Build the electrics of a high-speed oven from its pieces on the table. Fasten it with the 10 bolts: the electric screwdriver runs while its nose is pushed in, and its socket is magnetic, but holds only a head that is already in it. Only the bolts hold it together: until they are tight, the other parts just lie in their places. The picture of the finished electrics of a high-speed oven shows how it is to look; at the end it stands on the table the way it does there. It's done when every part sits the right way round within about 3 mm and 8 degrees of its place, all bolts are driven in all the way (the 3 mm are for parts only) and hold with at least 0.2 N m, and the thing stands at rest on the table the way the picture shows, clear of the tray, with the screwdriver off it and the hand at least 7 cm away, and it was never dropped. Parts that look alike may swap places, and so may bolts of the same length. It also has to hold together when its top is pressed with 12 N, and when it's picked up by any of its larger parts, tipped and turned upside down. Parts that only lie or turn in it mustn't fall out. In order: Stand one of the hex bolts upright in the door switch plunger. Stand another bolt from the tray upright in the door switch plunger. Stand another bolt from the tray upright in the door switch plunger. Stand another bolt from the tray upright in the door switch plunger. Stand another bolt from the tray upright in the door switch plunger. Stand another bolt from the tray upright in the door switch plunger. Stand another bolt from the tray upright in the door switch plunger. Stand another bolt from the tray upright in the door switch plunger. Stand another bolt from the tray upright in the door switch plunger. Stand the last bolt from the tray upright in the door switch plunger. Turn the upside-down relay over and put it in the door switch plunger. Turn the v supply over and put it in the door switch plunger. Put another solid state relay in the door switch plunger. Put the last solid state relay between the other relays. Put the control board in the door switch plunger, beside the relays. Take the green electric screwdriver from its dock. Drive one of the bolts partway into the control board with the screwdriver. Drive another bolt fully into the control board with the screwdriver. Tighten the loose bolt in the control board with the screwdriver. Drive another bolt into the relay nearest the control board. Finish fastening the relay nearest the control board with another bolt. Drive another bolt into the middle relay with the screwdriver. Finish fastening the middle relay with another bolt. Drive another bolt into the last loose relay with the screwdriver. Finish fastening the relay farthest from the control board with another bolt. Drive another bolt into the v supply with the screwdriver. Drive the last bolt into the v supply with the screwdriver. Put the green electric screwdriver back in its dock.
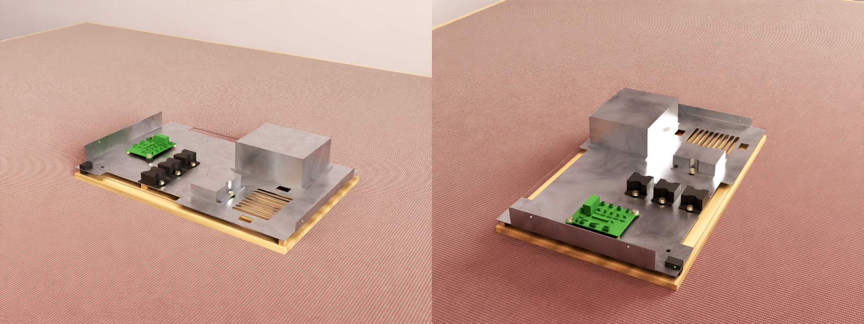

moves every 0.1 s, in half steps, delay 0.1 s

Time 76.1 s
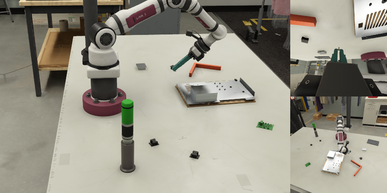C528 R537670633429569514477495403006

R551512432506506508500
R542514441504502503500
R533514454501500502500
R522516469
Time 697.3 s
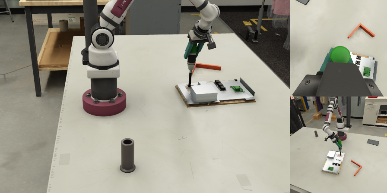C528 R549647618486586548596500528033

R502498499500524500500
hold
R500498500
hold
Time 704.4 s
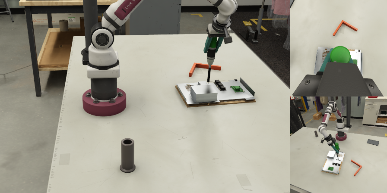C528 R569642621491586549598500518033

R501512502
R503510501
R502506499
R499504498
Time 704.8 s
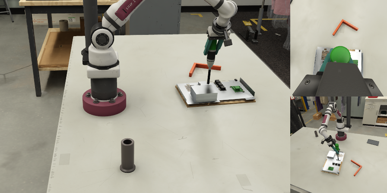C528 R570645621491586549598500517033

R499504498
hold
R500504500
hold
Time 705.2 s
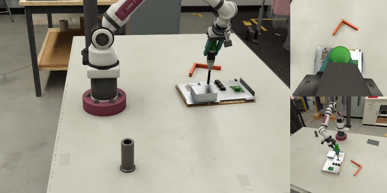C528 R570645621491586550598500517033

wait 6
R499502498
hold
R500502496
hold
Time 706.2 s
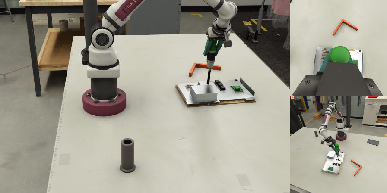C528 R569645620491586550598500517033

R501502497
R501502497
R500502500
R500502500
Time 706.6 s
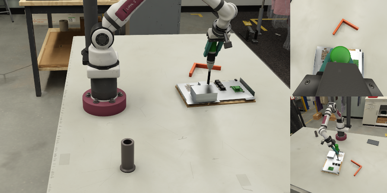C528 R569646620491586550598500517033

R500504500
R500508500
R500508500
R502508499
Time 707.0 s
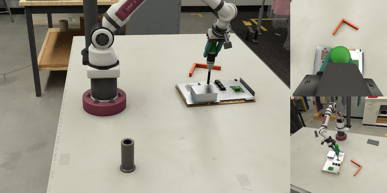C528 R569647620491586550598500517033

R500508500
hold
hold
hold
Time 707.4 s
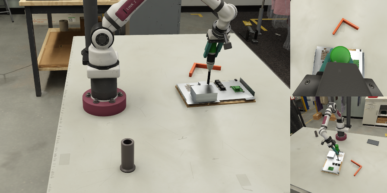C528 R569647620491586550598500517033

hold
R500508500
hold
R500506500
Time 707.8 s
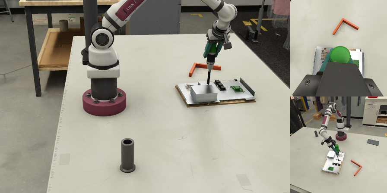C528 R569647620491586550598500517033

hold
hold
hold
hold
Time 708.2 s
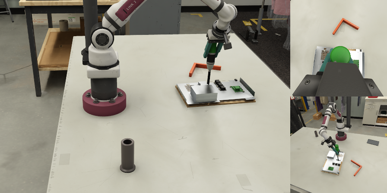C528 R569647620491586550598501517033

hold
R499506498
hold
hold
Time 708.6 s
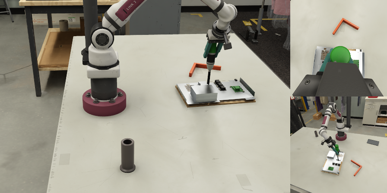C528 R569647620491586550598500517033

R500506500
hold
hold
hold
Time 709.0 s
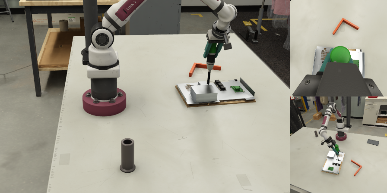C528 R569647620491586550598500517033

hold
R500506500
hold
R500506500
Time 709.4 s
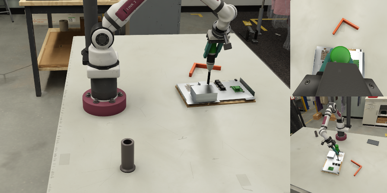C528 R569648620491586550598500517033

R500508500
hold
hold
hold
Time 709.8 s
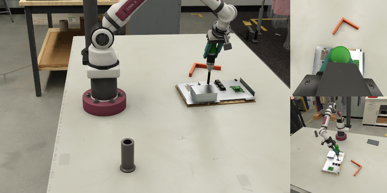C528 R569648620491586550598501517033

hold
R502506499
hold
hold
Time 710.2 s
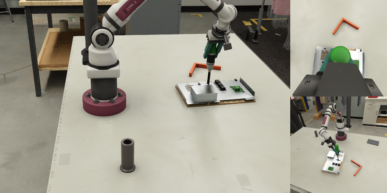C528 R570648620491586550598501518033

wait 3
R500504500
R499502498
R499496498
R500486500
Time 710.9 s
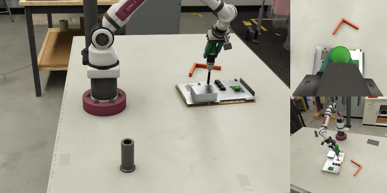C528 R569647620491586550598500517033

R497478499
R489464501498502501500
R477462503500506500500
R453472505500508500500
